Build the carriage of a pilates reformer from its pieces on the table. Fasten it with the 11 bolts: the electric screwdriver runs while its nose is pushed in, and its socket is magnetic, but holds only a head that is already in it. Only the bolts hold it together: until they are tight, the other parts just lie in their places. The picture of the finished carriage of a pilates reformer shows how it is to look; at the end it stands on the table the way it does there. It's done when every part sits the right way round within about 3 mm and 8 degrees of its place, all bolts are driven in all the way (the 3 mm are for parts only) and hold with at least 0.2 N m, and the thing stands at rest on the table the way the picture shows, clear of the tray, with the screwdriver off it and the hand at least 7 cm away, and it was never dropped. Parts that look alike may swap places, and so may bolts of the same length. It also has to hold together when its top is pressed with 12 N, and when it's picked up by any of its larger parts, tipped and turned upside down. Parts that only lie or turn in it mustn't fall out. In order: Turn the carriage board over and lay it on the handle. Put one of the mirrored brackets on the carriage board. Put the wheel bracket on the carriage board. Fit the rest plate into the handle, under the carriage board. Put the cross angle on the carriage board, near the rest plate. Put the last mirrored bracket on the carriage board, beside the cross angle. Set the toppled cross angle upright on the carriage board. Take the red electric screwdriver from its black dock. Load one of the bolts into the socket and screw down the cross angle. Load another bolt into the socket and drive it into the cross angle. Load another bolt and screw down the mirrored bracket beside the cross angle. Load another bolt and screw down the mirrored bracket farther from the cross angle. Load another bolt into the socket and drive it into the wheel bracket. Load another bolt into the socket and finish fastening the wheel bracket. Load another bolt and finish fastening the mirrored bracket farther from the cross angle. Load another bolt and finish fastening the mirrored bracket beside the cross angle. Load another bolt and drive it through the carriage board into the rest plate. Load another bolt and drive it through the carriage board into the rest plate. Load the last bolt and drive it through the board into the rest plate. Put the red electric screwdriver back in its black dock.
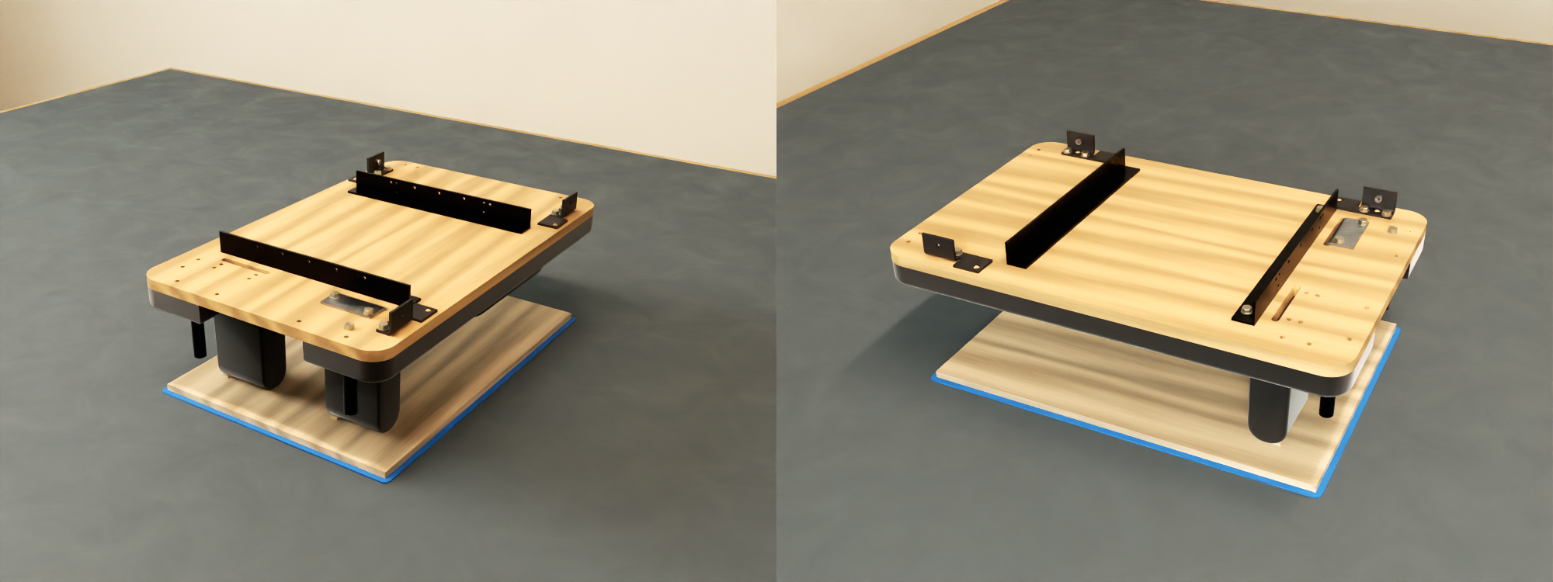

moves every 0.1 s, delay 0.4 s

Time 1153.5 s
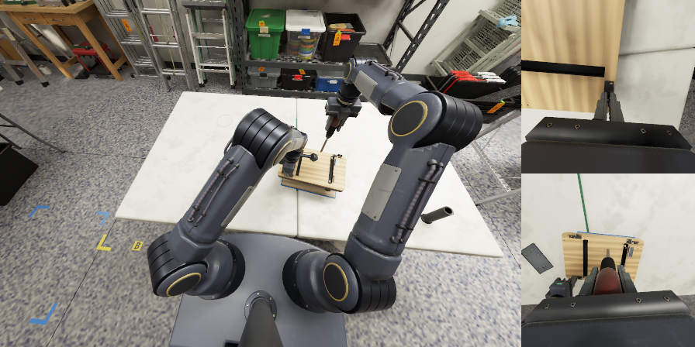C558 R572629383499600499599501490035e570552306 L529674356500600500472500404004e499562307

hold
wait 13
L499499499499500500514
L499499499499500500510
hold
hold
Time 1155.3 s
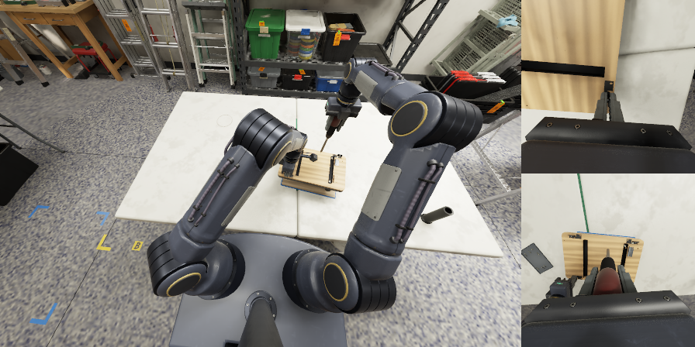C558 R572629383499600499599501490035e570552306 L529675356500600500472500404004e499562307

L499498500501500500507
L499492500
L499486500500500500521
L499481499
L498478498500500500511
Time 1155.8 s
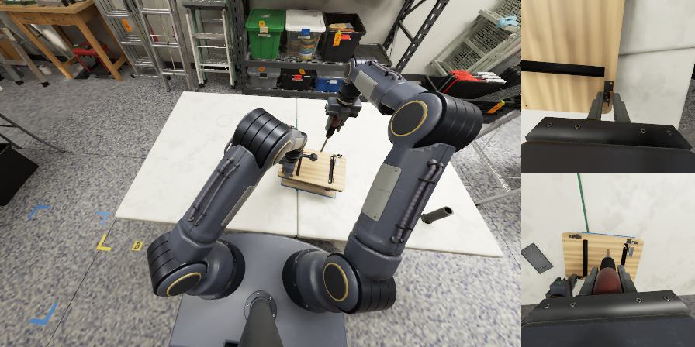C558 R572629383499600499599501490035e570552306 L529675356500600499472499404014e499563307

L498480499
L499485499
L500491500
hold
hold
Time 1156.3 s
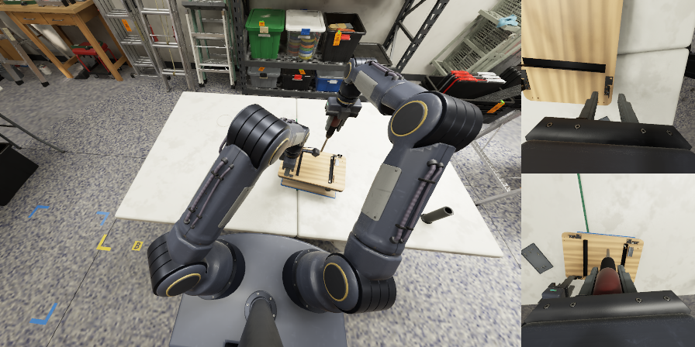C558 R572629382499600499599501490035e570552306 L529666356500600499472499404036e497558305

hold
hold
hold
hold
hold
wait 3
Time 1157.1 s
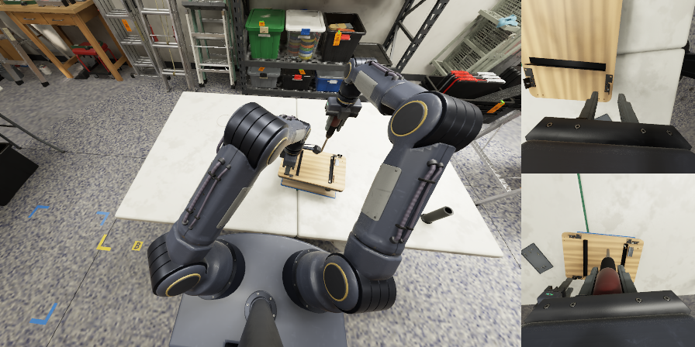C558 R572629383499600499599501490035e570552306 L529663357500600499472499404036e496557304

hold
hold
hold
hold
hold
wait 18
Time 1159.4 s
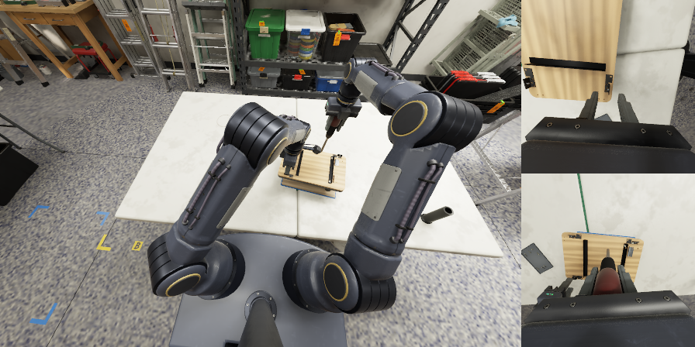C558 R572629383499600499599501490035e570552306 L529663357500600499472499404036e496557304

hold
hold
hold
hold
hold
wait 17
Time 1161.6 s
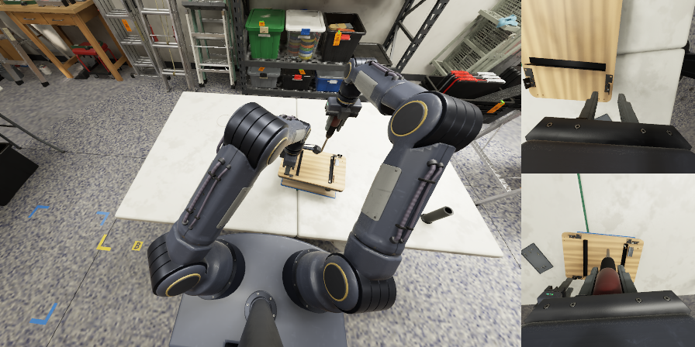C558 R572629383499600499599501490035e570552306 L529663357500600499472499404036e496557304

hold
hold
hold
hold
hold
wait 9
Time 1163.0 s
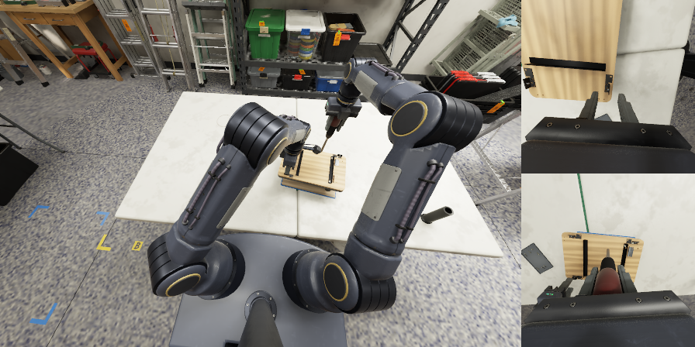C558 R572629383499600499599501490035e570552306 L529663357500600499472499404036e496557304

hold
hold
hold
hold
hold
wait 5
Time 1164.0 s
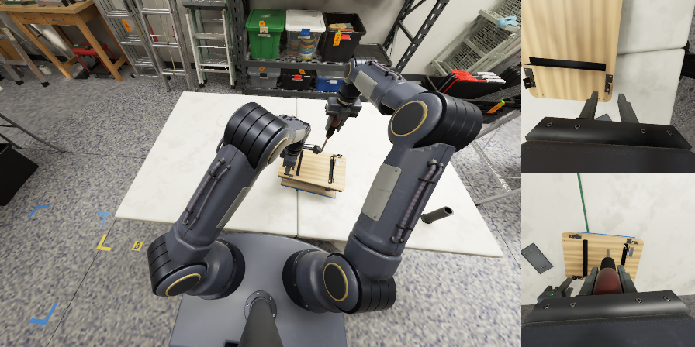C558 R572629383499600499599501490035e570552306 L529663357500600499472499404036e496557304

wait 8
L497498500
L489495504500504499500
L480492510500509499500
L470492516500513499500
R496498497 L465495519500516499500
R486498492 L462501522500517499500
R474498486 L461508523500517500500
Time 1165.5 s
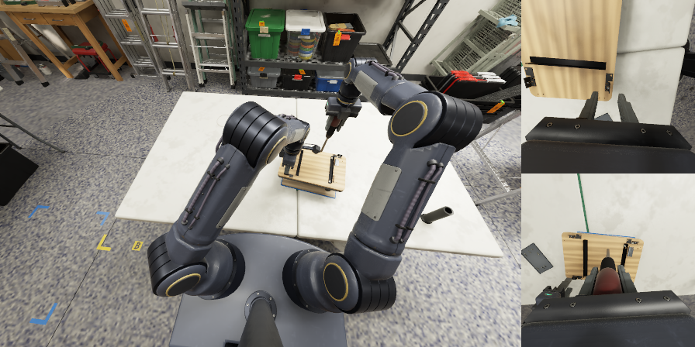C558 R572629383499600499599501490035e570552306 L528663357500600499470499405036e495556304

R465497479 L463514521500516500500
R459497474 L464519520501516500500
R456497472 L466524520501516500500
R455498471 L468527521501516500491
R455498471 L469529520501515500500
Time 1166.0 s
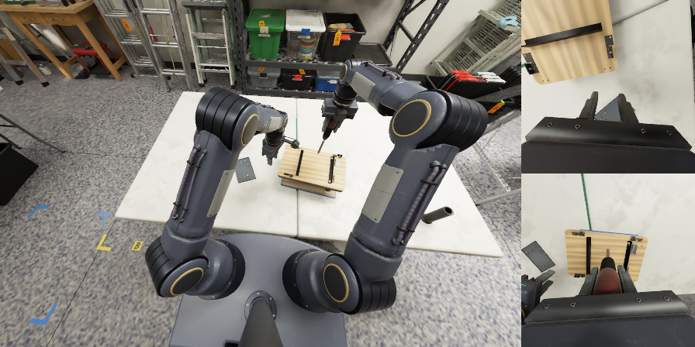C558 R567629380499600499599501490035e569550304 L510662368501600499444500417036e482555313

R458498473 L471529517501513500475
R464500476 L473532516501512500500
R472503481 L476532514500511500477
R482507488 L481529511500509500500
R490509494 L486523507501507501500
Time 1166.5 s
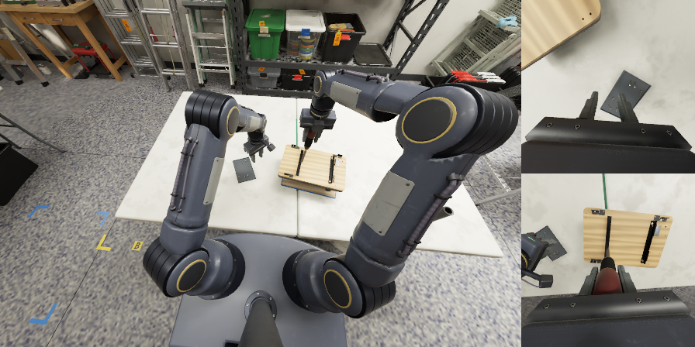C558 R544629366499600499599501490035e563541295 L493675379501600500423500437036e473563325

L493513503
R499501498 L498503501
hold
hold
hold
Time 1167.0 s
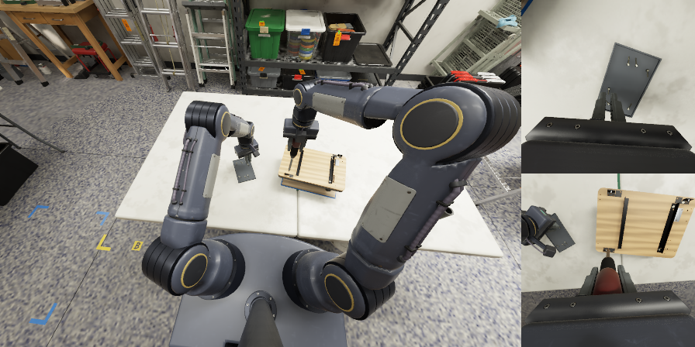C558 R531632358499600499599501489035e559539292 L481691386500600500412500452008e466576334

hold
hold
hold
R500498499
hold
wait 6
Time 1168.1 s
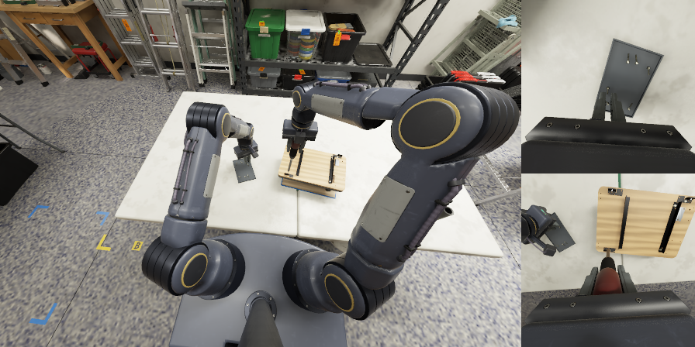C558 R531632358499600499599501490035e559539293 L481692387500600500412500453008e466577334

hold
hold
hold
hold
hold
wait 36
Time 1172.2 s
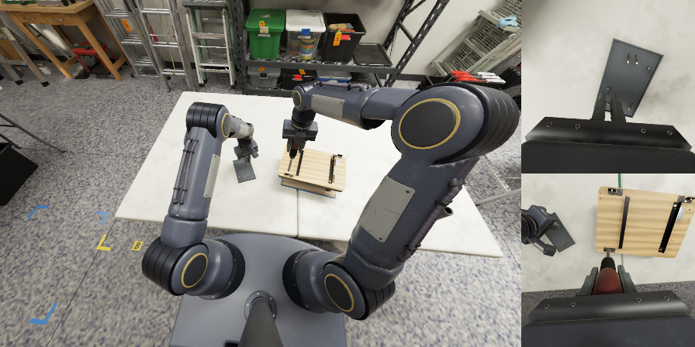C558 R531632358499600499599501490035e559539293 L481692387500600500412500453008e466577334

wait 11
R501500498 L500503500
R501502497 L499507501
R501503497 L499511500
R500503498 L499511500
R500502499 L499509500
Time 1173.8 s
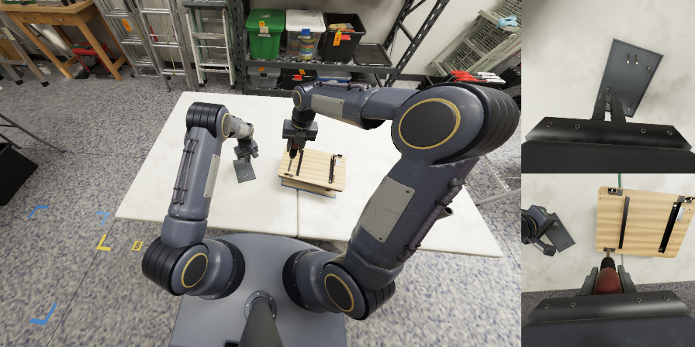C558 R531632358499600499599501490035e559539293 L481692387500600500412500453008e466577334

R500501499 L499507499
R500501499 L499504499
R500501498
R500501499
R501501499
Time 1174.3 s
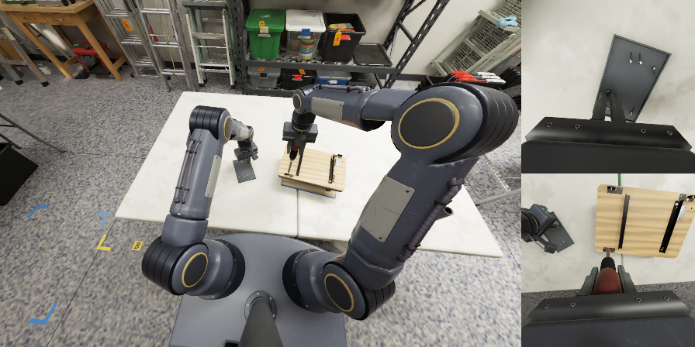C558 R531634357499600499599501489035e559540293 L480697387500600500412500453008e466581336

R501501499
R500501499
R499500499
hold
hold
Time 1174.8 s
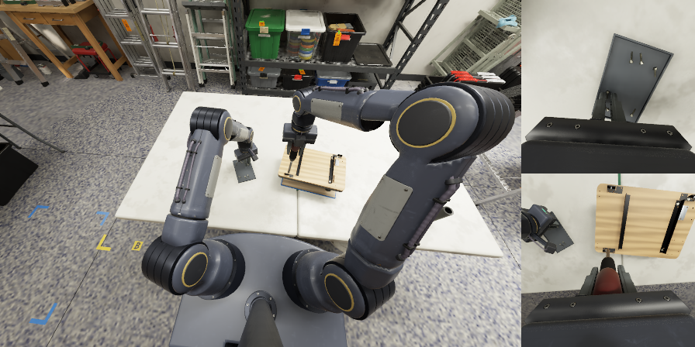C558 R531636357499600499599501489035e559540293 L480699387500600500412500453008e466581337

L500500499500500500492
hold
R500499499
L499500499
hold
hold
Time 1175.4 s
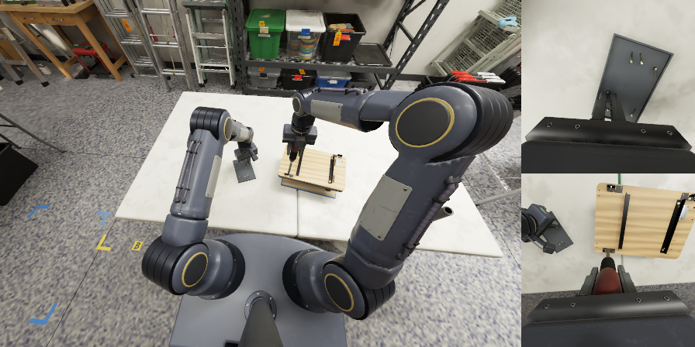C558 R531636357499600499599501489035e558540294 L480699387500600500412500453008e466581337

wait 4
R500499499
R500501499
R500504499
R499504499
R499503499
hold
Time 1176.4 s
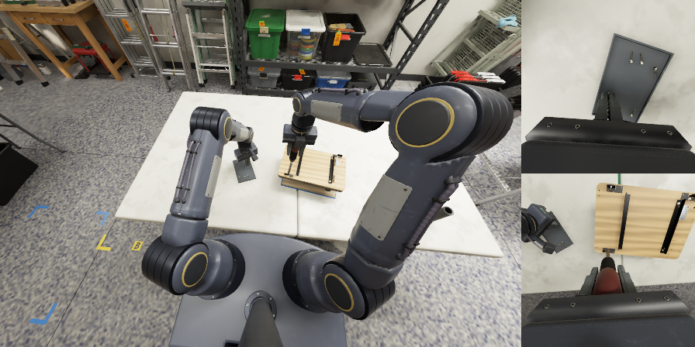C558 R532637357499600499599501489035e558540294 L480699387500600500412500453002e466581337

R500502499
hold
hold
hold
R500503499
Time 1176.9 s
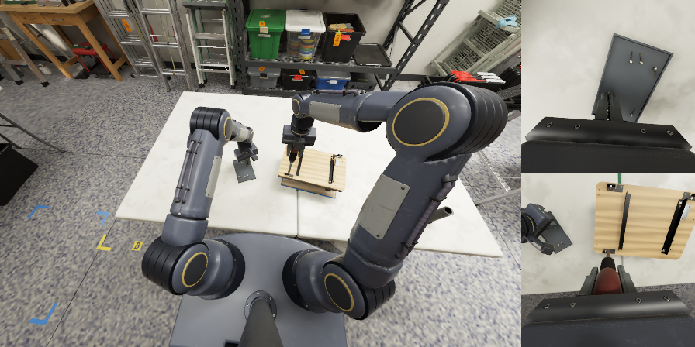C558 R531638357499600499599500489035e558541295 L480699388500600500412500453002e466581337

hold
R499503499
R499503499
hold
R500503498
